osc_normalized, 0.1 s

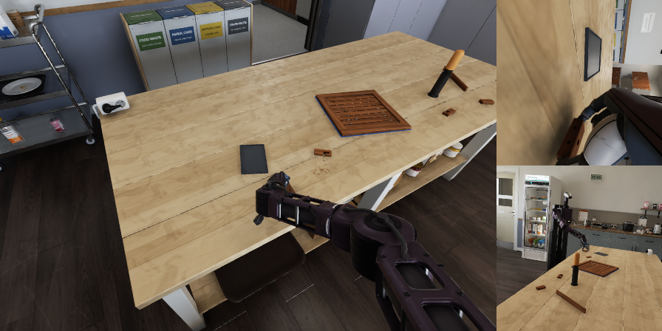R 607 34 781, 43 -56 -71, 80 60 0, 33, tips 13 7 105, 13 69 105, 5 38 53, -9 36 47, -18 35 43. Base. Head 16 47. Camera 128 22 1397, 65 19 -73, 28 -96 0

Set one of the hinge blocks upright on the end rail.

[0.000, 0.000, 0.031, 0.000, 0.000, 0.000, 0.55, 0.000, 0.000, 0.000, 0.000, 0.000, 0.000, 0.000, 0.000, 0.000, 0.000, 0.000, 0.000, 0.000, 0.000, 0.000, 0.000, 0.000, 0.000, 0.000, 0.000]
